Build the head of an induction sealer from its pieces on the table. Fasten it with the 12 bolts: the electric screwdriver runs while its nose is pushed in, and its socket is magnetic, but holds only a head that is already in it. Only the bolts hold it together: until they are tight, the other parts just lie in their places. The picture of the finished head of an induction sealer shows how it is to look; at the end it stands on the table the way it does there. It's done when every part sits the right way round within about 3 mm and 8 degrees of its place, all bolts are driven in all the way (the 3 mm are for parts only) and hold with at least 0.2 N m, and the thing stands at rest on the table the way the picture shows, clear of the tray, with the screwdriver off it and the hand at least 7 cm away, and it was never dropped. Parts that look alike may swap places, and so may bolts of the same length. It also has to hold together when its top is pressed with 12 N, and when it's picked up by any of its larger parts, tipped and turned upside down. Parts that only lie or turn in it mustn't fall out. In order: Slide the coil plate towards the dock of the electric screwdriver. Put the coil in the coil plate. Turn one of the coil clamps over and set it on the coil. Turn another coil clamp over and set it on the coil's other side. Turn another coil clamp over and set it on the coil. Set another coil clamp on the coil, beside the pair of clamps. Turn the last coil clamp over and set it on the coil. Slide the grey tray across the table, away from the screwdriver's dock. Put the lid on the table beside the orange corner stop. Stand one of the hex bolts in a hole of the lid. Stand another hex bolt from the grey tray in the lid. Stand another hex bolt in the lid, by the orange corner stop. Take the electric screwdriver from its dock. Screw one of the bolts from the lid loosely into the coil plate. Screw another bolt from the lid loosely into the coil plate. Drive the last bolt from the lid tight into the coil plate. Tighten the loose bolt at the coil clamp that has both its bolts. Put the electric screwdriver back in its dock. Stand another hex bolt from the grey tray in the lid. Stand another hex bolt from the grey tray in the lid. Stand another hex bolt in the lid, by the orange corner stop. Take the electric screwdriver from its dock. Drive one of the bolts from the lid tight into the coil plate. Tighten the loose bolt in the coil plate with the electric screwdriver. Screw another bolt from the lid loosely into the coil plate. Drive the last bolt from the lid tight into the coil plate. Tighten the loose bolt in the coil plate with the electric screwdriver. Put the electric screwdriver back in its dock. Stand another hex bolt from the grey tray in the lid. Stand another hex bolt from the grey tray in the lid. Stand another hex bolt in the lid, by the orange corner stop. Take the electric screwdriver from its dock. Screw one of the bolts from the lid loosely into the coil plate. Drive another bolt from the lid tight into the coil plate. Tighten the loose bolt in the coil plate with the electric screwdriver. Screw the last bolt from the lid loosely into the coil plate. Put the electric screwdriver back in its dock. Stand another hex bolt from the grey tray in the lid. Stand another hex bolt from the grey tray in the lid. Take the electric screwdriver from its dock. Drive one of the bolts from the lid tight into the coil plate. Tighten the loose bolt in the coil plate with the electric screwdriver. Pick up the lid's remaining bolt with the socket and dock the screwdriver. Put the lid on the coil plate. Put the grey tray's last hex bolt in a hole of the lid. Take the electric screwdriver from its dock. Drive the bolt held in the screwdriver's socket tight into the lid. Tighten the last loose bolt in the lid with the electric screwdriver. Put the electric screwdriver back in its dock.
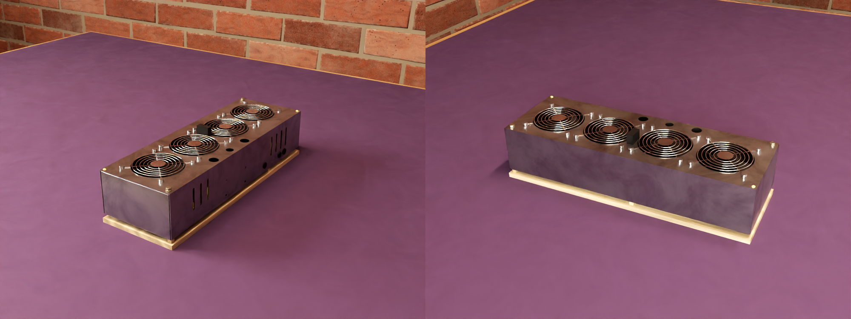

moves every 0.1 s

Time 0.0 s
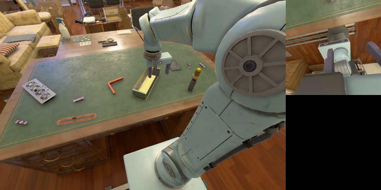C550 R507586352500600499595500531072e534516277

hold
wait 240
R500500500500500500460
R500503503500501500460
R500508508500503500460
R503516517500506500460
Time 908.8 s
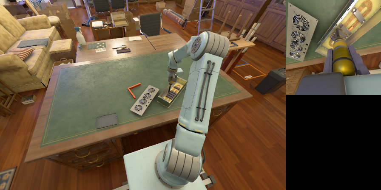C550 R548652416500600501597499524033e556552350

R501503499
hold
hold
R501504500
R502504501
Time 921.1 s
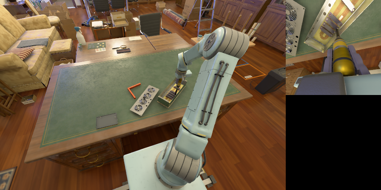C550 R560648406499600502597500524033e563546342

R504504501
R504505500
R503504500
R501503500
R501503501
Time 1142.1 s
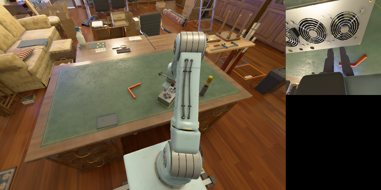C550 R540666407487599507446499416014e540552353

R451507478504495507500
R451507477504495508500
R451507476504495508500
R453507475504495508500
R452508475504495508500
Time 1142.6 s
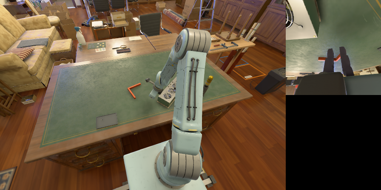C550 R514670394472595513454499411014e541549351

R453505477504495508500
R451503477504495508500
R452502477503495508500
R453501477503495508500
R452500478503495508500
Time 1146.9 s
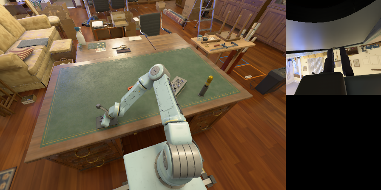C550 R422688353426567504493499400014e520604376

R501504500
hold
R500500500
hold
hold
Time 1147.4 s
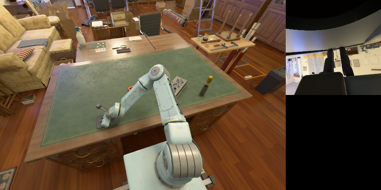C550 R422688353426567504493499400014e520605376

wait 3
R501500500
hold
hold
R500500500500500500486
hold
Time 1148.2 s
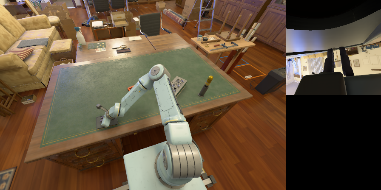C550 R423688353426567504493499400014e521605376

hold
hold
hold
hold
hold
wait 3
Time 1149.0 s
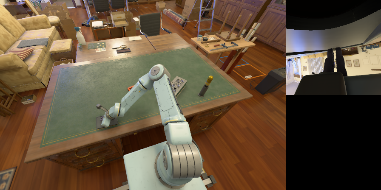C550 R423688353426567504493499400006e521605376

hold
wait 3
R500498500
R500495500
R503490500
R511485502500499498500
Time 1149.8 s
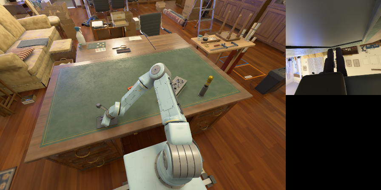C550 R424685353426568504494499400006e521602375

R522483505499497495500
R534485507499495493500
R543489508500493491500
R550493510500492490500
R553495511500492489500
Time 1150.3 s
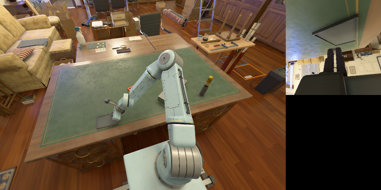C550 R445679358437578496505499400006e530581370

R556496513500493489500
R556496512501493489500
R555495510501492489500
R554494509501492489500
R554494510501492489500
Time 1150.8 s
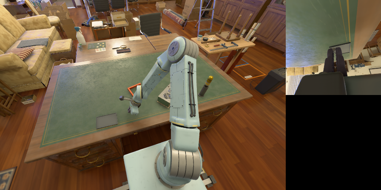C550 R475676364454588491519499402006e537561360

R554494511502492489500
R554494512502493489500
R554494512503493489500
R552494513503492489500e503484486
R553494512503492489500
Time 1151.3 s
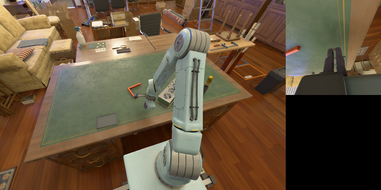C550 R501672370471595490531499405006e540550351

R555494512503492489500
R555493512504492489500
R553493512504492489500
R552494511505493490500
R551495512505493491500
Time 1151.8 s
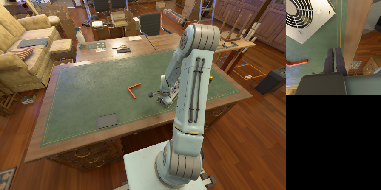C550 R533668377492600496545499411006e543544345

R544496511504494492500
R530496509503495494500
R517497506502497496500
hold
hold
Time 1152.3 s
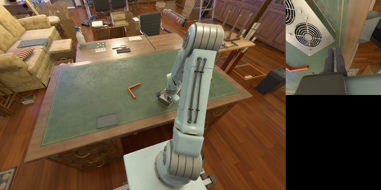C550 R544667380500600499550499414006e545543344

hold
hold
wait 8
R502501501
R504503503
R505505505
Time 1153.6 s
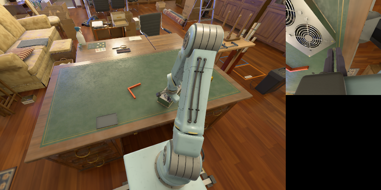C550 R545668381500600499550499414006e545544345

R505507506
R504507504
R502506502
R500504500
R499503500
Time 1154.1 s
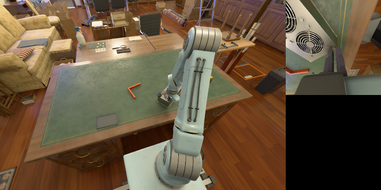C550 R546671383500600499550499413006e546546347

R500502500
hold
R501501500
R500502500
hold
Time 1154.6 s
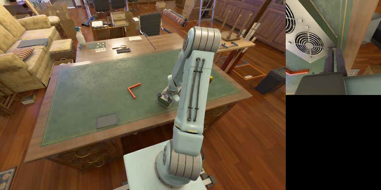C550 R546672383500600499550499414006e546547348

hold
hold
hold
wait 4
R499501500
hold
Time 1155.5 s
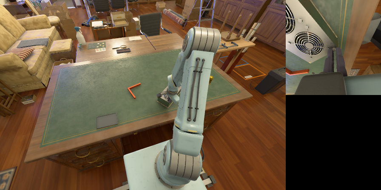C550 R546672383500600499550499414006e546547348

hold
hold
hold
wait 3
R500501500
hold
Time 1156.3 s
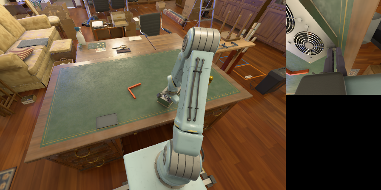C550 R546672383500600499550499414006e546547348

R500501500500500500508
hold
hold
hold
hold
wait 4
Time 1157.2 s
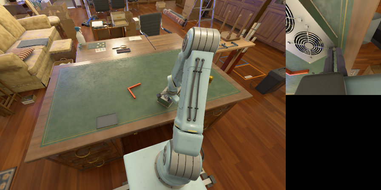C550 R546672383500600499550499414006e546547348

hold
hold
hold
R499501499500500500514
R499501499500500500503
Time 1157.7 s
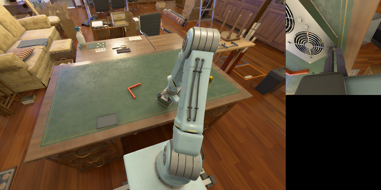C550 R546672383500600499550499414010e546547348

hold
hold
R501501500499500500504
hold
R501500500
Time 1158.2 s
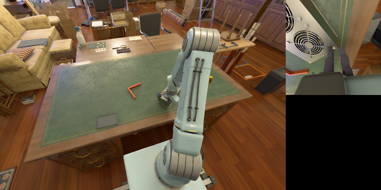C550 R546672383500600499550499414013e546547348

hold
hold
hold
hold
hold
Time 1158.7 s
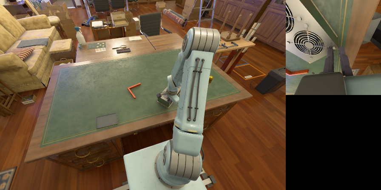C550 R546672383500600499550499414013e546547348

hold
hold
hold
hold
R500497501
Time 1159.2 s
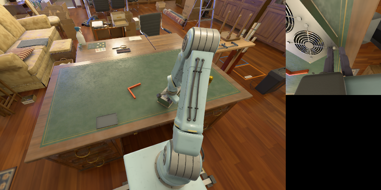C550 R546672383500600499550499414013e546547348

R500494501
R502490502
R503488502e505493492
R503489502
R502493502
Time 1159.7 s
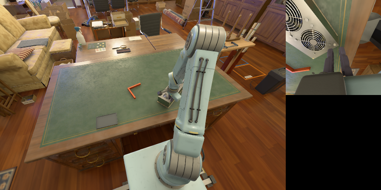C550 R547667384500600499550499414013e547544345

hold
R501500501
hold
hold
hold
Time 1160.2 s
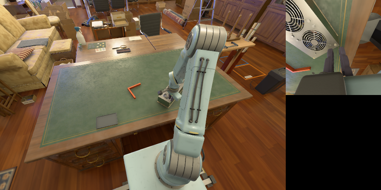C550 R547667384500600499550499414013e548544345

hold
hold
hold
hold
hold
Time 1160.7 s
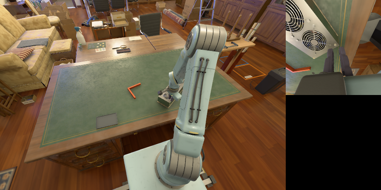C550 R547667384500600499550499414013e548544345

hold
hold
hold
hold
hold
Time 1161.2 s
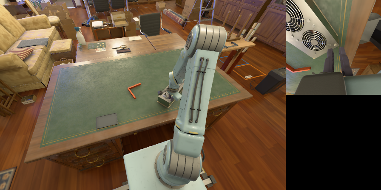C550 R547667384500600499550499414013e548544345

hold
hold
hold
hold
hold
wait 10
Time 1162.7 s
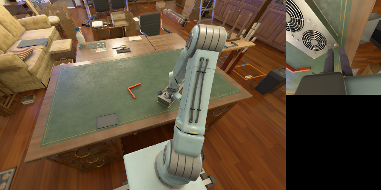C550 R547667384500600499550499414013e548544345

hold
R501498501500500500531
R504493503
R509486506
R514476511
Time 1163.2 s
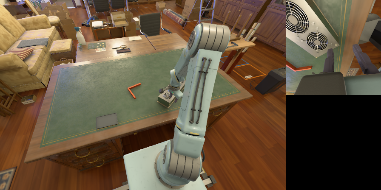C550 R550662386500600498550499414044e549543343

R518468516
R522464518
R524463518
R525462519
R524461519
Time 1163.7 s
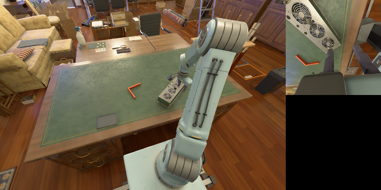C550 R562642396500600499550499414044e553538336

R523463518
R520468516
R515477512
R510487507e506500498
R505495503
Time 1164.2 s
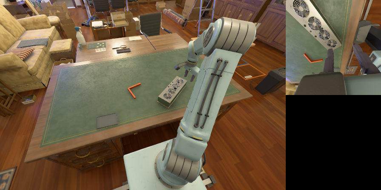C550 R570629402500600499550499414044e556537334

hold
hold
R499500500
hold
B500498500
B500491500
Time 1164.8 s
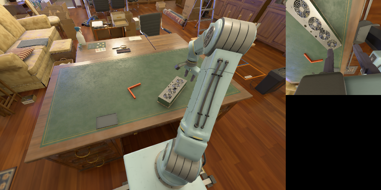C550 R570629403500600499550499414044e557537334

B500479500
B500465499
B499454499
B499446499
B500442499
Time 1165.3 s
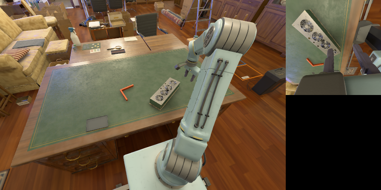C550 R570629403500600499550499414044e559537335

B500440499
B500443500
B500449500
B499458499
B499469499
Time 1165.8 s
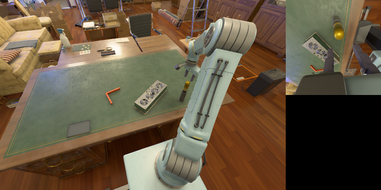C550 R570629403499600499550499414044e556537333

B500482500
hold
hold
hold
hold
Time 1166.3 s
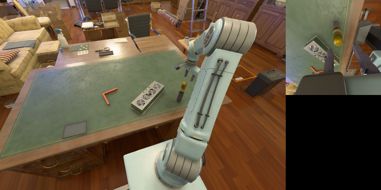C550 R570629403500600499550499414044e557537334

hold
hold
hold
hold
hold
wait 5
